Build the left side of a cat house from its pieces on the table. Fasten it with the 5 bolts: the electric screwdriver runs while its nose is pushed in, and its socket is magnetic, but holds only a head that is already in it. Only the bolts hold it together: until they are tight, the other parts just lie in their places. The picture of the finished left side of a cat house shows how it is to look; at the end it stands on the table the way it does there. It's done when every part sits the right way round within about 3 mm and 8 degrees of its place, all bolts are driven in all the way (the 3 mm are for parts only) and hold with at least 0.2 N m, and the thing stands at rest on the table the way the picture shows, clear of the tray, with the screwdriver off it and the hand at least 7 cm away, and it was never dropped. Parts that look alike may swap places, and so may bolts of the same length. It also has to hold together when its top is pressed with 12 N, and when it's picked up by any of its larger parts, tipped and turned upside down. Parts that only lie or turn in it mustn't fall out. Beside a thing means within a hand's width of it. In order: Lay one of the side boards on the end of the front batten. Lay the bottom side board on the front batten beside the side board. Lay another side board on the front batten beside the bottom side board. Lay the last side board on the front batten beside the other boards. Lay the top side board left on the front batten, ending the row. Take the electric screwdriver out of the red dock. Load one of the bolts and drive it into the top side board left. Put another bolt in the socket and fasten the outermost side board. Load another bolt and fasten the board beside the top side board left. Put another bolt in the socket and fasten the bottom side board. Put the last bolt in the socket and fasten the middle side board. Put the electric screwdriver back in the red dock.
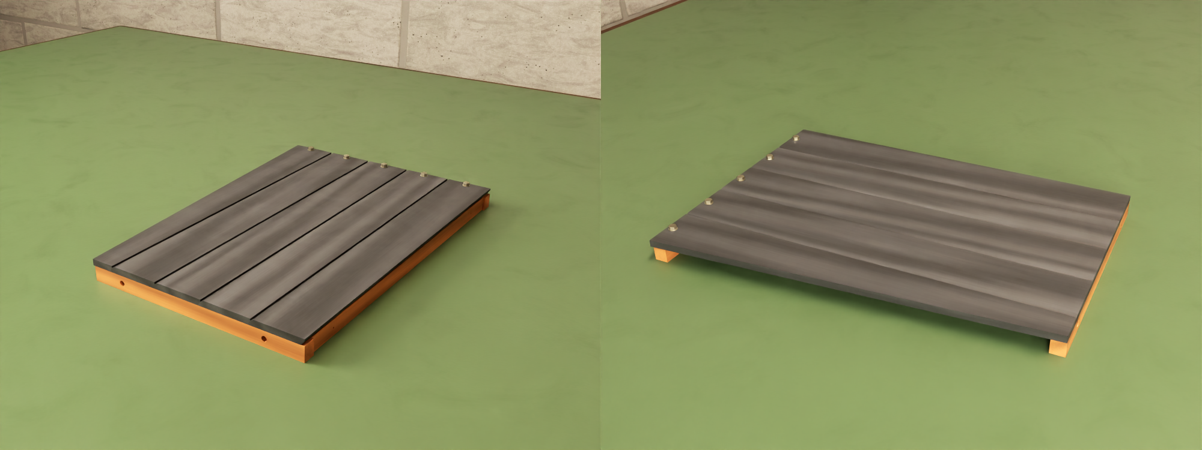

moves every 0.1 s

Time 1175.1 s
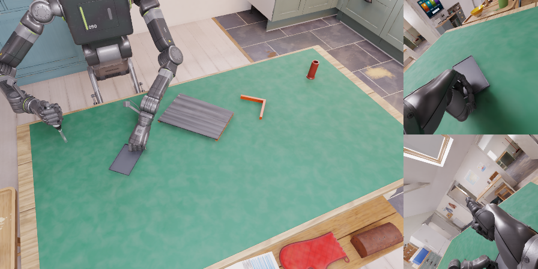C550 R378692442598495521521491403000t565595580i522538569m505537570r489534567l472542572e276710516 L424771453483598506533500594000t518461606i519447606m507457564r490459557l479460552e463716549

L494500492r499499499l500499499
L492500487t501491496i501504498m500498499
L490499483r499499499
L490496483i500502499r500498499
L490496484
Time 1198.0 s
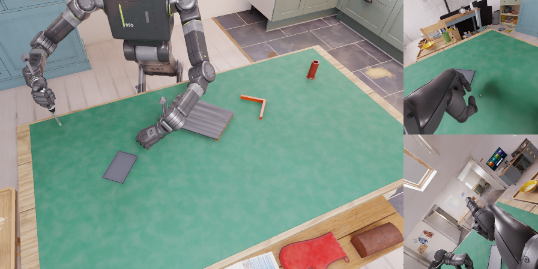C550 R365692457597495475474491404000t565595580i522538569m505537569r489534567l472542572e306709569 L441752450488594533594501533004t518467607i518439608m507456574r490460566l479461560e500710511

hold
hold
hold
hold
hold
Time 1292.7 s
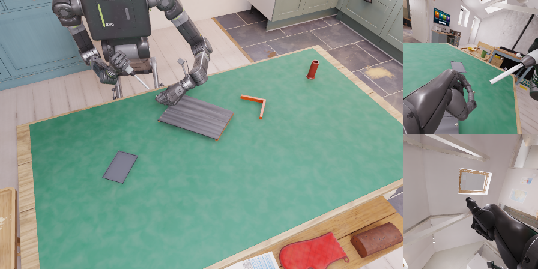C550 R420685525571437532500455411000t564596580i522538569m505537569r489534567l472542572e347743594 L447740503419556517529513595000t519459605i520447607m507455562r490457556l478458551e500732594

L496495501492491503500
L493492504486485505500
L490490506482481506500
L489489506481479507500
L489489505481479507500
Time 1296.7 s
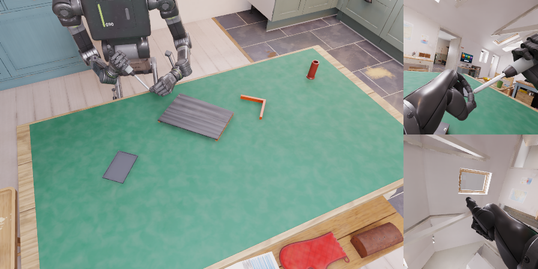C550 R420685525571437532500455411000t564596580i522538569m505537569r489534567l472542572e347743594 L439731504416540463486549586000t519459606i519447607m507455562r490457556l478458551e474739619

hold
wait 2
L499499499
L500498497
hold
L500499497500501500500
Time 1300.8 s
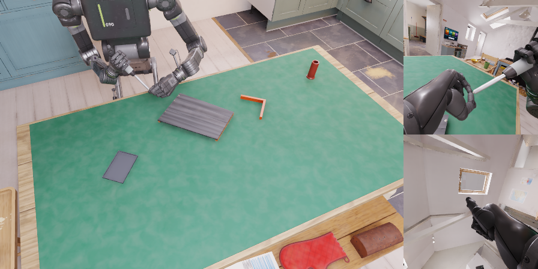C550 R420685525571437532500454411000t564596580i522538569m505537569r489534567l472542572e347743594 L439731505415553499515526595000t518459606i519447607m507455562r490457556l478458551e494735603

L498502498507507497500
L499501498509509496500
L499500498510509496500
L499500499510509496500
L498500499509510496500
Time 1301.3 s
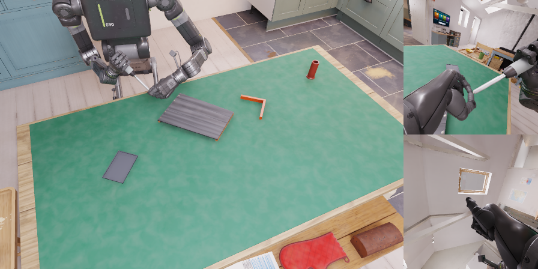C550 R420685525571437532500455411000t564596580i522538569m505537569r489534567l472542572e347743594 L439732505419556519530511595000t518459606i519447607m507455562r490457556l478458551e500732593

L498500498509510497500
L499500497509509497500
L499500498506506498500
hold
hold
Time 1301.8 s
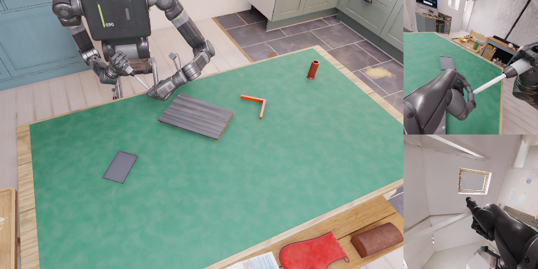C550 R420685525571437532500455411000t564596580i522538569m505537569r489534567l472542572e347743594 L438733506425556535542499591000t518459606i519447607m507455562r490457556l478458551e503729584

hold
hold
hold
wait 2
L499499499503503498500
L499499498506507497500
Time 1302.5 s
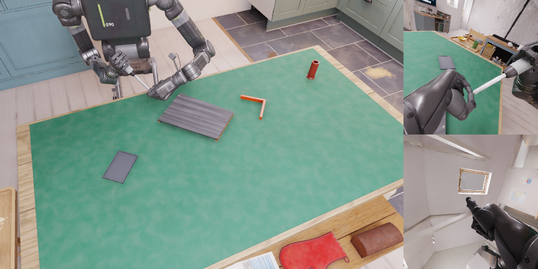C550 R420685525571437532500455411000t564596580i522538569m505537569r489534567l472542572e347743594 L438732506427556538544496590000t518459606i519447607m507455562r490457556l478458551e503729583

L499498497509509496500
L499499498509510496500
L499499498509510496500
L498499499509510496500
L498499499509509497500
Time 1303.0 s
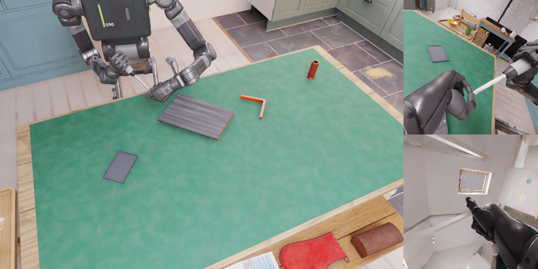C550 R420685525571437532500455411000t564596580i522538569m505537569r489534567l472542572e347743594 L439732507439553558558480579000t518459606i519447607m507455562r490457556l478458551e504725570

L498499499509509497500
L499499498506507497500
hold
hold
L500499500
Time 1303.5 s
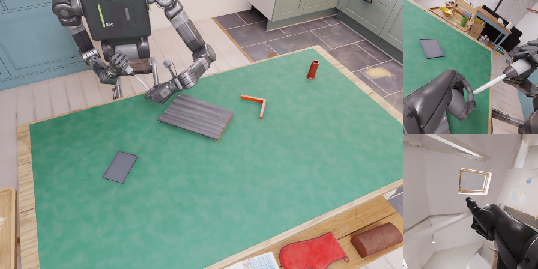C550 R420685525571437532500455411000t564596580i522538569m505537569r489534567l472542572e347743594 L439732507445551567563473573000t518459606i519447607m507455562r490457556l478458551e503723564

hold
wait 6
L500500499
L500501499
hold
hold
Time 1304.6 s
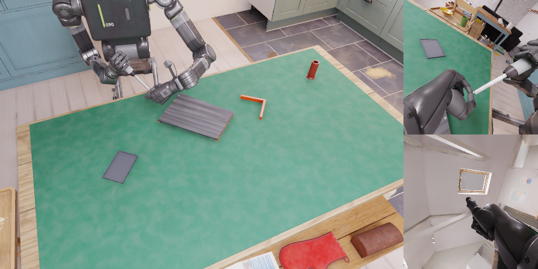C550 R420685525571437532500455411000t564596580i522538569m505537569r489534567l472542572e347743594 L439733506445551566563473573000t518459606i519447607m507455562r490457556l478458551e504723564

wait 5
L500500499
hold
hold
hold
hold
L499499500
hold
L500500500501499501500
L501501500499498501500t502486490
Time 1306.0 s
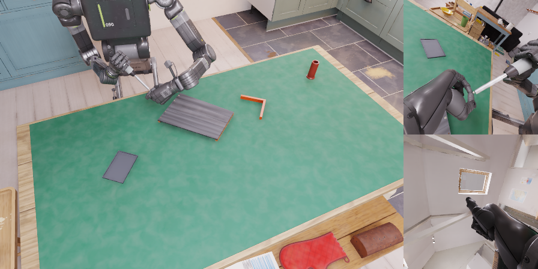C550 R420685525571437532500455411000t564596580i522538569m505537569r489534567l472542572e347743594 L440733506444550566562473573000t518459606i519447607m507455562r490457556l478458551e504724564

L502501500494492503500
L502500501488487505500
L502500502484482507500
L501500502481480507500
L500500502480478507500
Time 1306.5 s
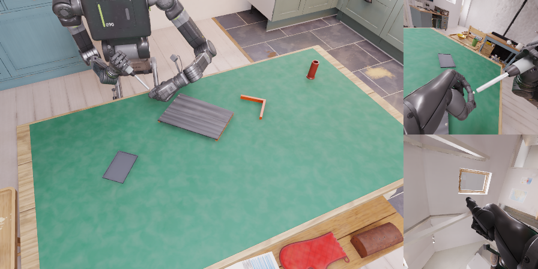C550 R420685525571437532500455411000t564596580i522538569m505537569r489534567l472542572e347743594 L441733505425556535542498591000t518459606i519447607m507455562r490457556l478458551e505728581

L499500502480478508500e479517556
L498501502480479508500
L498501501480479508500
L498501501480479507500
L499501501481479507500
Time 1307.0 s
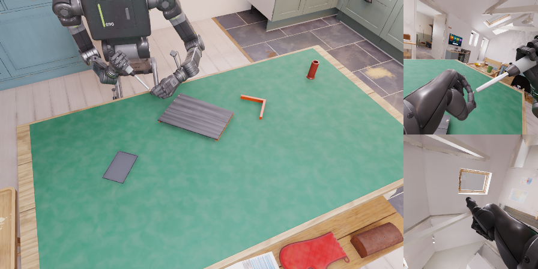C550 R420685525571437532500455411000t564596580i522538569m505537569r489534567l472542572e347743594 L440733504414549486504535594000t518459606i519447607m507455562r490457556l478458551e491736608

L499502500483481506500
L499502499487485505500
L499502499493492503500
hold
hold
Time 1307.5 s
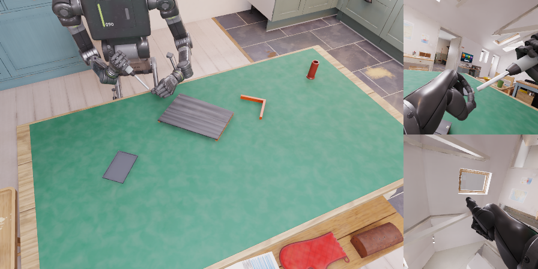C550 R420685525571437532500455411000t564596580i522538569m505537569r489534567l472542572e347743594 L441733504416540464486549586000t518459606i519447607m507455562r490457556l478458551e475738619

hold
L499499499
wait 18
L499499499
L497497500499500500500
L496495500
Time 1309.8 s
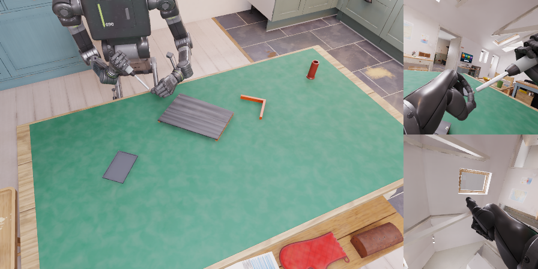C550 R420685525571437532500455411000t564596580i522538569m505537569r489534567l472542572e347743594 L440732504416540464486549586000t518459606i519447607m507455562r490457556l478458551e475738619

L497495500
L497496500
hold
L497499500
L498499500
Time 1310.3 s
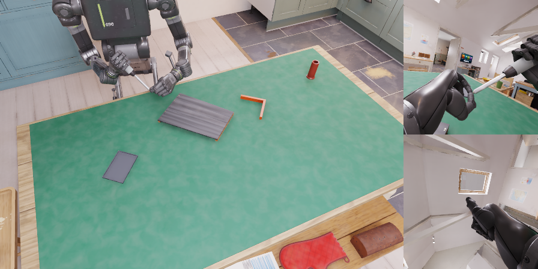C550 R420685525571437532500455411000t564596580i522538569m505537569r489534567l472542572e347743594 L439731504416540463486549586000t518459606i519447607m507455562r490457556l478458551e475738619

hold
hold
hold
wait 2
L501499498
L501498497
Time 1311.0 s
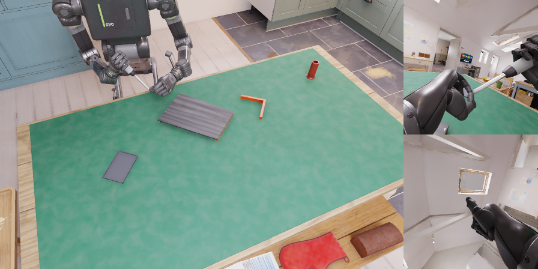C550 R420685525571437532500455411000t564596580i522538569m505537569r489534567l472542572e347743594 L439731504416539464486549586000t518459606i519447607m507455562r490457556l478458551e475738619

L501499497
L499500497
L498501498
L497502499
L498502501
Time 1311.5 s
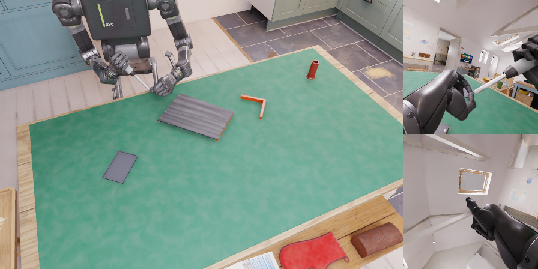C550 R420685525571437532500455411000t564596580i522538569m505537569r489534567l472542572e347743594 L439731504416539464486549586000t518459606i519447607m507455562r490457556l478458551e475738619

L498502502
L500501502
L500499502
L501499501
L502499500
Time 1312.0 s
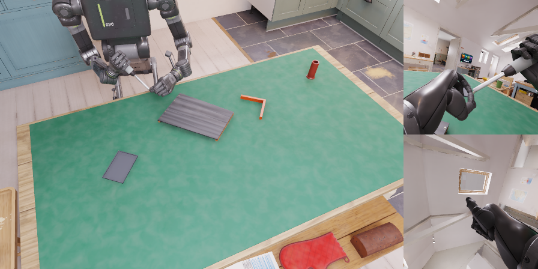C550 R420685525571437532500455411000t564596580i522538569m505537569r489534567l472542572e347743594 L439732505416539463486549586000t518459606i519447607m507455562r490457556l478458551e474738620

L502499500
L502498499
L501497498
L500497496
L499498496
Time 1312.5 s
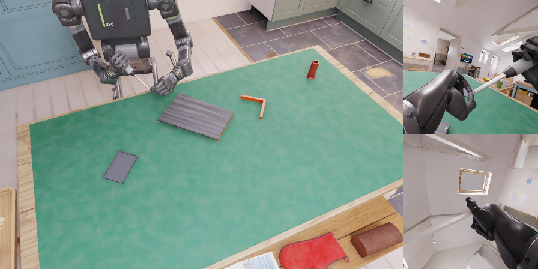C550 R420685525571437532500455411000t564596580i522538569m505537569r489534567l472542572e347743594 L440731505416539464486549586000t518459606i519447607m507455562r490457556l478458551e475738620

L498499496
L498500498
L497501500501501499500
L498501500504504498500
L499500499507507497500
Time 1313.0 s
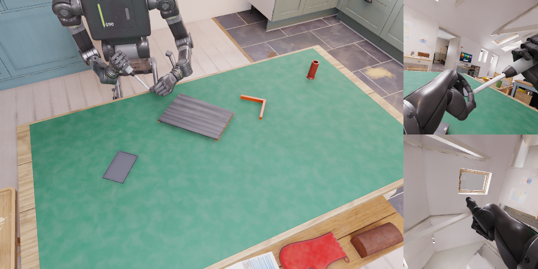C550 R420685525571437532500455411000t564596580i522538569m505537569r489534567l472542572e347743594 L439731505415541466488548587000t518459606i519447607m507455562r490457556l478458551e477738619

L499499498509509497500
L499499498510510497500t502486489
L499499498510510496500
L499499499509510496500
L499499499509510496500i502511494
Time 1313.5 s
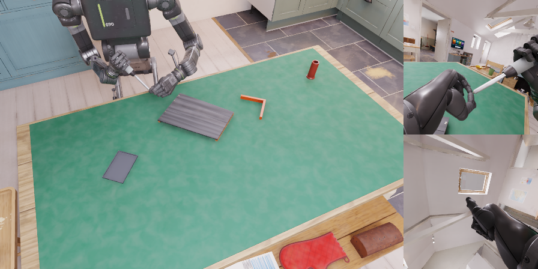C550 R420685525571437532500455411000t564596580i522538569m505537569r489534567l472542572e347743594 L439732505414550487506533594000t518459606i519447607m507455562r490457556l478458551e490736609

L499499498509509497500
hold
L499499499502502499500
hold
hold
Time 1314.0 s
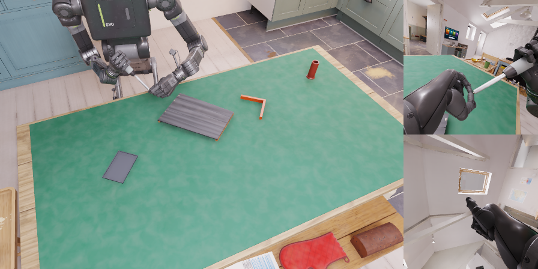C550 R420685525571437532500455411000t564596580i522538569m505537569r489534567l472542572e347743594 L439732505415553499515526596000t518459606i520447607m507455562r490457556l478458551e495734604

hold
hold
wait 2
L499500498503503499500
L499500497507507498500
L499500496509510496500
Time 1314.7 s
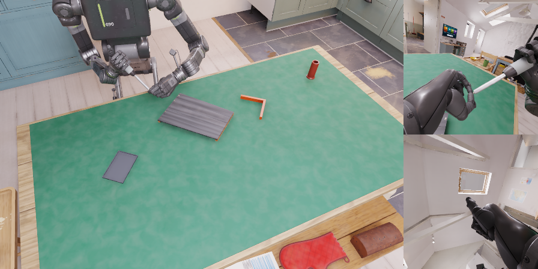C550 R420685525571437532500455411000t564596580i522538569m505537569r489534567l472542572e347743594 L439732505416554504519522596000t518459606i520447607m507455562r490457556l478458551e497734601

L498500496510510496500
L499500497509510496500
L499500498509510497500
L499500498509510497500
L499499498509509496500
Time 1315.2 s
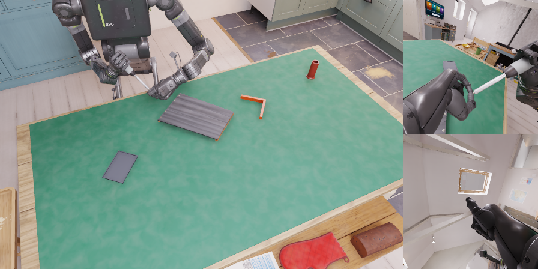C550 R420685525571437532500455411000t564596580i522538569m505537569r489534567l472542572e347743594 L439732505422556528537505593000t518459606i520447607m507455562r490457556l478458551e503730588

L499499498506506497500
hold
hold
hold
hold
hold
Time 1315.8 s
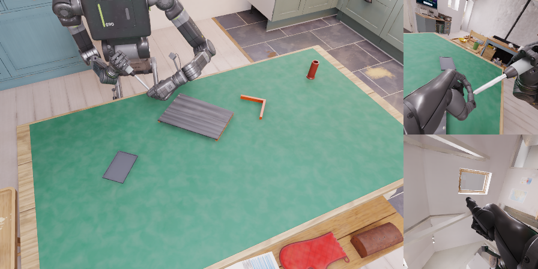C550 R420685525571437532500455411000t564596580i522538569m505537569r489534567l472542572e347743594 L439732505425557535541499591000t518459606i520447607m507455562r490457556l478458551e504729584

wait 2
L499499500503503499500
L499498500507506498500
L499498499509509497500
L499499498509510496500
L499499498509510496500
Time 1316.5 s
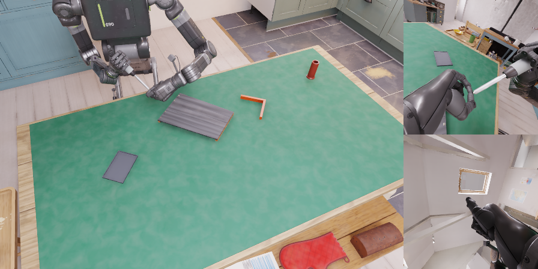C550 R420685525571437532500455411000t564596580i522538569m505537569r489534567l472542572e347743594 L439732506432555548551488585000t518459606i520447607m507455562r490457556l478458551e505726576

L498499499509509496500
L498499499509510496500t503486490
L498499499509510497500
L498499498507507498500
hold
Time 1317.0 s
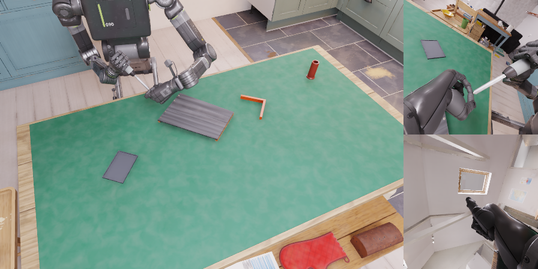C550 R420685525571437532500455411000t564596580i522538569m505537569r489534567l472542572e347743594 L439732507444550566562473574000t518459606i520447607m507455562r490457556l478458551e504723565

hold
hold
L500500500
hold
hold
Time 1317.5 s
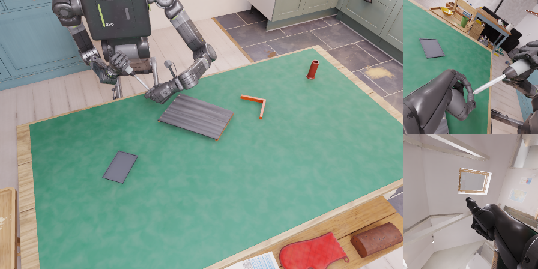C550 R420685525571437532500455411000t564596580i522538569m505537569r489534567l472542572e347743594 L439732507444549566563473573000t518459606i520447607m507455562r490457556l478458551e504723564

Li501511493
L499499500
hold
Li501511493
L499500499
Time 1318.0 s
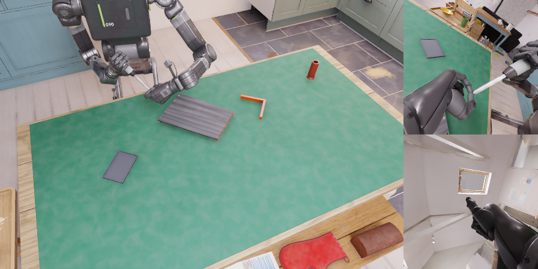C550 R420685525571437532500455411000t564596580i522538569m505537569r489534567l472542572e347743594 L439732507444550566563473573000t518459606i520447607m507455562r490457556l478458551e504723564

hold
hold
hold
hold
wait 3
L501500500
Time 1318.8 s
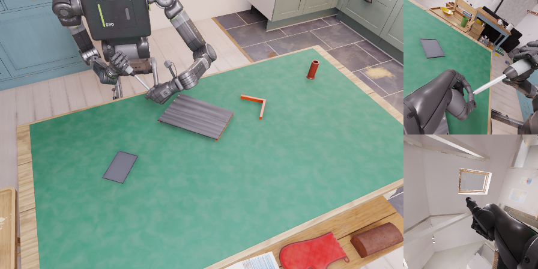C550 R420685525571437532500455411000t564596580i522538569m505537569r489534567l472542572e347743594 L439733507444550566563473573000t518459606i519447607m507455562r490457556l478458551e504723564

L502501499499500500500
L503501499497497500500
L503500500493493502500
L502500501487486504500t503486489e502511535
L501500502482481506500
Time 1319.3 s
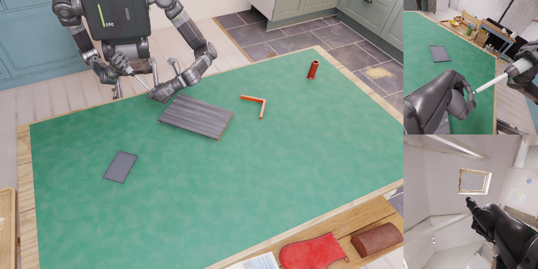C550 R420685525571437532500455411000t564596580i522538569m505537569r489534567l472542572e347743594 L440733506434555552553485583000t519459606i519447607m507455562r490457556l478458551e505725571

L501500503479478508500
L501500503478477508500i502510494
L500501502478477508500
L498502502478477508500
L498502502479477509500
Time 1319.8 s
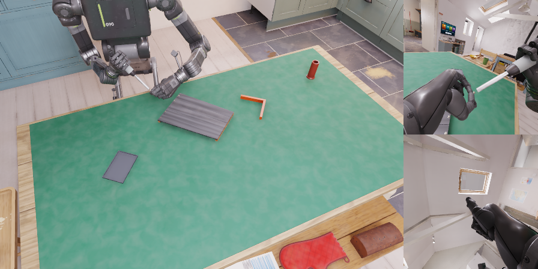C550 R420685525571437532500455411000t564596580i522538569m505537569r489534567l472542572e347743594 L441733505416554500516525596000t520459606i520447607m507455562r490457556l478458551e498733601

L499502502480478509500
L500502501481479507500
L500502500484482506500
L500502499490489504500
L499501499
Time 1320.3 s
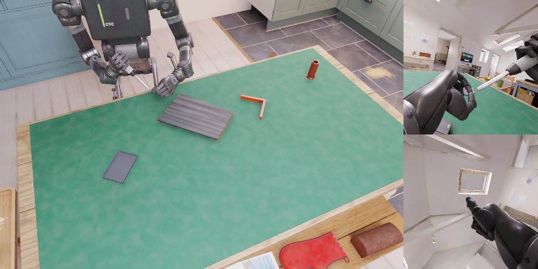C550 R420685525571437532500455411000t564596580i522538569m505537569r489534567l472542572e347743594 L441733504416540463486549586000t520459606i520447607m507455562r490457556l478458551e476738620

hold
L499500499
hold
hold
hold
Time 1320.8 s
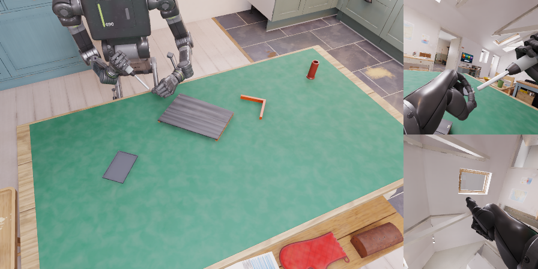C550 R420685525571437532500455411000t564596580i522538569m505537569r489534567l472542572e347743594 L441733504416540463486549586000t520459605i520447607m507455562r490457556l478458551e476738620

hold
hold
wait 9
Lt501486490
hold
hold
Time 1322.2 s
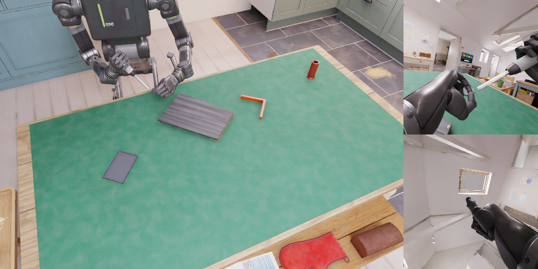C550 R420685525571437532500455411000t564596580i522538569m505537569r489534567l472542572e347743594 L441733504416540463486549586000t520458605i520447607m507455562r490457556l478458551e476738620

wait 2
L498498498
L495496498
L494494498
L495494499
L496495500
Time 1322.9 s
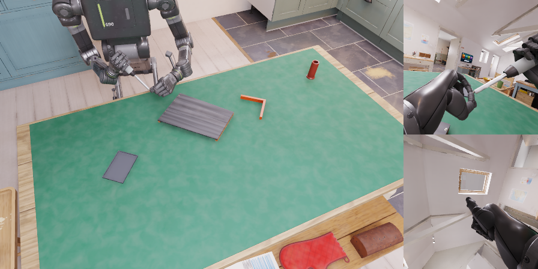C550 R420685525571437532500455411000t564596580i522538569m505537569r489534567l472542572e347743594 L440731504416540463486549586000t520458605i520447607m507455562r490457556l478458551e476738619

L496497500
hold
L497499499500501500500
L498499499
hold
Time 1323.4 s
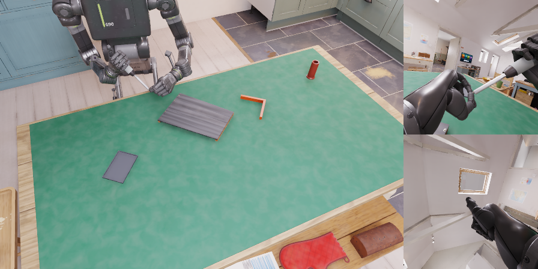C550 R420685525571437532500455411000t564596580i522538569m505537569r489534567l472542572e347743594 L439731504416540464486549586000t519458605i520447607m507455562r490457556l478458551e476738619

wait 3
L500498498
L501498497
L500499497
L498501498
L497501499
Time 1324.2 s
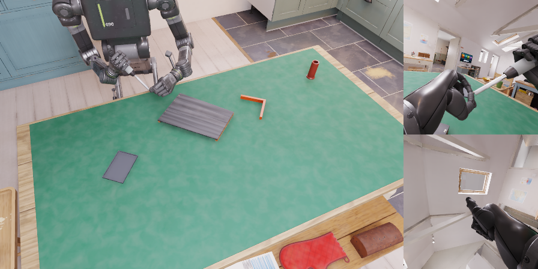C550 R420685525571437532500455411000t564596580i522538569m505537569r489534567l472542572e347743594 L439731504416540464486549586000t519458605i520447607m507455562r490457556l478458551e476738618

L498501500e494501502
L498501501
L498501501
L499500501
L500499501
